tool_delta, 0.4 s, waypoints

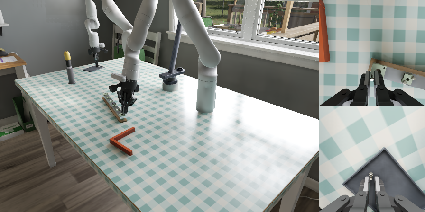R -507 551 1892, 0 100 0, 21 0 -98, 8. L -168 512 1016, -19 97 -18, -68 0 74, 6. Camera 1339, 0 44 90, 100 1 0

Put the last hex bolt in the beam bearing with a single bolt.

R500499503500500500501 L504500503500483500494
